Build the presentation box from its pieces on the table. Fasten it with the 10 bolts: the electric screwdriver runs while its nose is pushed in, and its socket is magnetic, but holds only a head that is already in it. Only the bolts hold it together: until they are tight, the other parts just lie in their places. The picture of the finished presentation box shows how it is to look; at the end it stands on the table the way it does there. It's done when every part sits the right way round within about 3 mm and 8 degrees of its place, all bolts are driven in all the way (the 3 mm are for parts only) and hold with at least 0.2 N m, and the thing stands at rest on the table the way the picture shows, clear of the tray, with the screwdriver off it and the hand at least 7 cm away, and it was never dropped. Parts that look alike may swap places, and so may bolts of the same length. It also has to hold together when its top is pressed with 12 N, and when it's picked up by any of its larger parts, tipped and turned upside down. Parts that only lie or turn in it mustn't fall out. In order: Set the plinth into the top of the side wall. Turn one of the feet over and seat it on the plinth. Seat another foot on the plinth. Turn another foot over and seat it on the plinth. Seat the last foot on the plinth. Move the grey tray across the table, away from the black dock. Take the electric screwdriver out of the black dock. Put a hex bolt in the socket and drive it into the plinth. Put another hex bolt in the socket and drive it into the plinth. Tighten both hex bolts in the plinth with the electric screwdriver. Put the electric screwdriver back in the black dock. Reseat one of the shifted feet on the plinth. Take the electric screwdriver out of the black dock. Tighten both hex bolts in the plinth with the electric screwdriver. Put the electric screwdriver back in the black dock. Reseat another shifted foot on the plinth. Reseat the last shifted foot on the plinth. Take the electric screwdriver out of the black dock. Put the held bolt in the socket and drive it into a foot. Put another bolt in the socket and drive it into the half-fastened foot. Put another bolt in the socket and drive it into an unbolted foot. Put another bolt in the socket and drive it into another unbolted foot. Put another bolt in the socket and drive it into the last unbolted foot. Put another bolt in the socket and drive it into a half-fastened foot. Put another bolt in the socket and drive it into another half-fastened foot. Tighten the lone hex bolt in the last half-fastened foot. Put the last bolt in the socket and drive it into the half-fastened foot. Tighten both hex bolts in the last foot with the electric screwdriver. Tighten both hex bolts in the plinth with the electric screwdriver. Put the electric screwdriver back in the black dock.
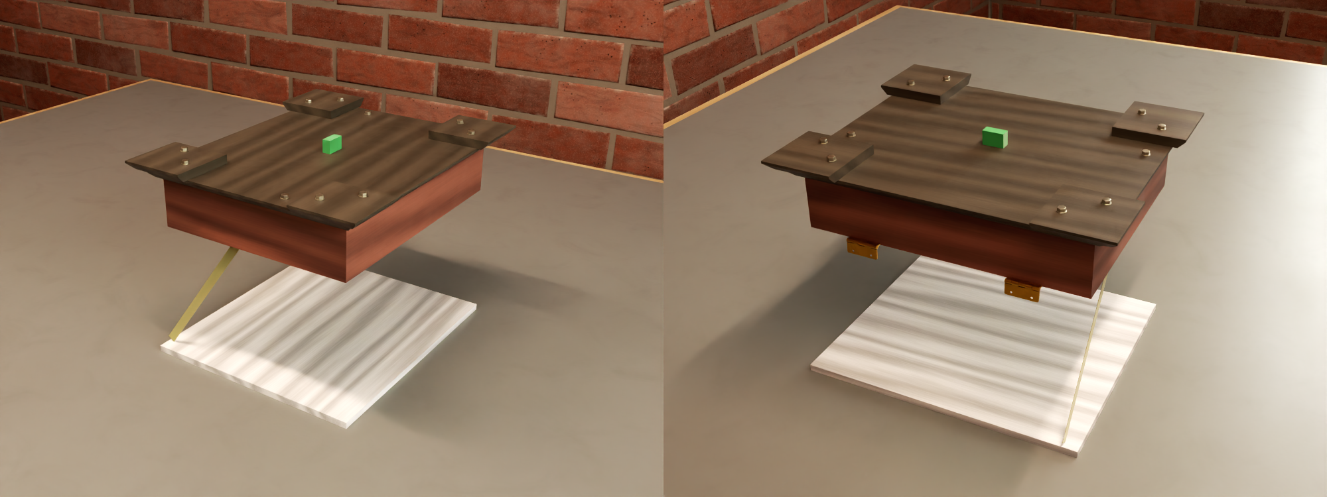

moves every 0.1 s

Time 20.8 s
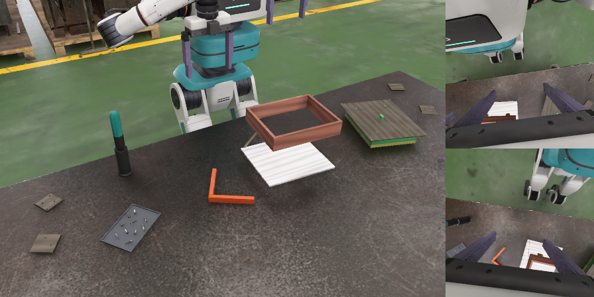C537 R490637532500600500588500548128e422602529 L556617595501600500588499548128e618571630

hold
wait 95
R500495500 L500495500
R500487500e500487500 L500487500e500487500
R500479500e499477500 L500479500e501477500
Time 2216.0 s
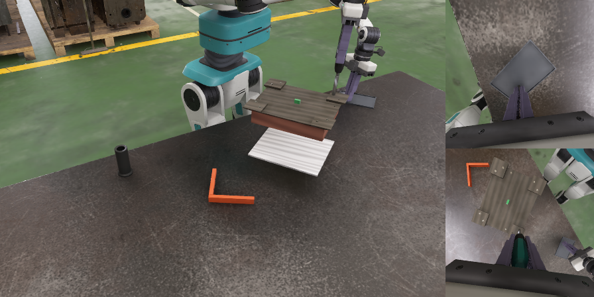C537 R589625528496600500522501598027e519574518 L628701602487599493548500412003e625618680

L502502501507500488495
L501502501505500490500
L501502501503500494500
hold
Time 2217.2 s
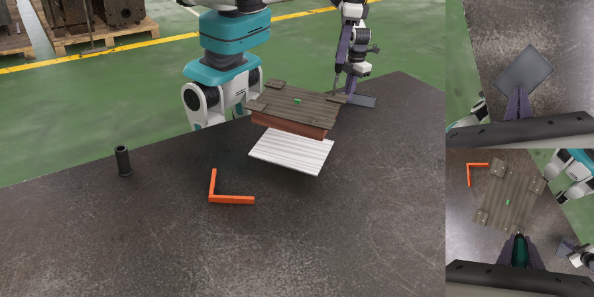C537 R589625528495600500522501598027e519574518 L628701603500600500548500412002e625618676

L499487498500501500500e504492500
L497485496499504502500
L495484494497509503500
L491486490494516505500
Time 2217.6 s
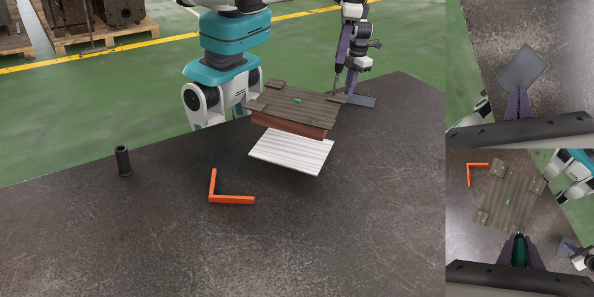C537 R589625528495600500522501598027e519574518 L627695602498600498542499409002e627615677

L487487487491521506500
L486488485489523507500
L486488485488524506500
L487488485487524505500
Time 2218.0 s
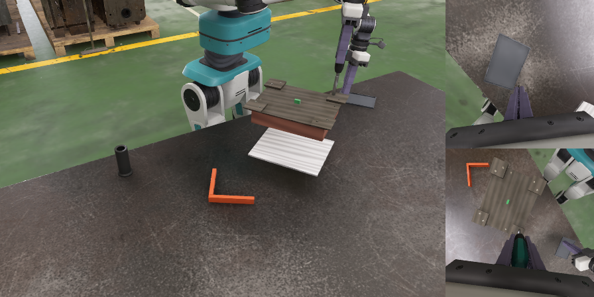C537 R589625528495600500522501598027e519574518 L621689595486598485509486401002e627614680

L487488484486524504500
L487487484485524503500
L487486484484524503500
L487487484483523502500
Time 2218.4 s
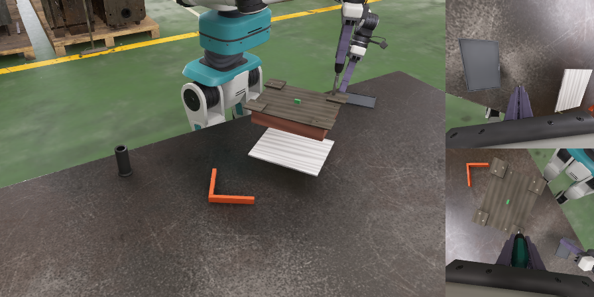C537 R589625528495600500522501598027e519574518 L615683588473592471475464410002e626614682

L487487484483522501500
L487486484482522499500
L486486483481522499500
L486486483481521499500
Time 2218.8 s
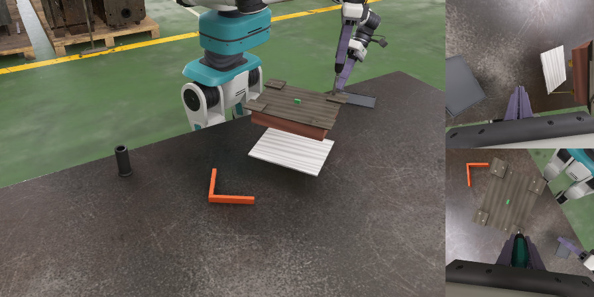C537 R589625528495600500522501598027e519574518 L609677581461582459448443437002e625615683

L487486484480520498500
L488485485479518496500
L488486486479518496500
L488486485478518496500
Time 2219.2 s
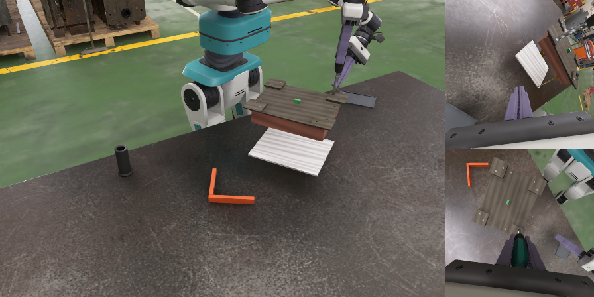C537 R589625528495600500522501598027e519574518 L604671574450570448431432474002e624619683

L488487485478516495500
L487487485477515494500
L487486485476515494500
L487485485476514493500
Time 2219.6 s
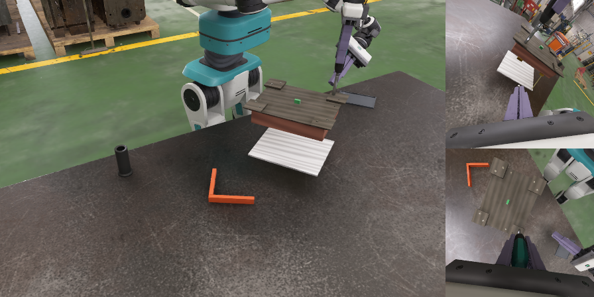C537 R589625528495600500522501598027e519574518 L598665568442554439425436516002e621625682

L487485486476512493500
L488485486475511493500
L489485486475510492500
L489485486475509491500
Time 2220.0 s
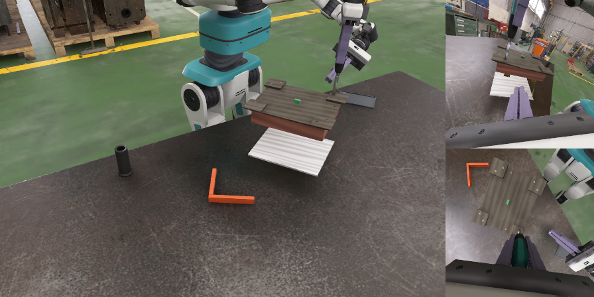C537 R589625528495600500522501598027e519574518 L593658562435536433424458550002e617632679

L489485486474508491500
L488485487475506492500
L489486488477505492500
L492489490482503494500
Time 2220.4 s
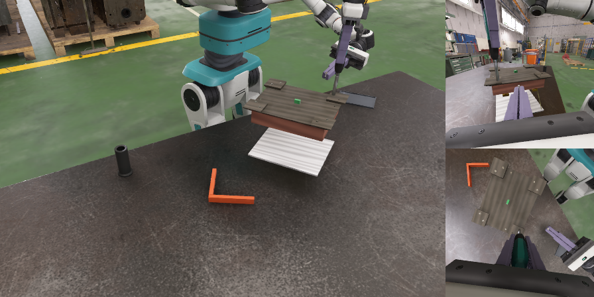C537 R589625528495600500522501598027e519574518 L588651556432519429427490567002e611639675

L495494494489502496500
L498498497495501498500
hold
L500500500
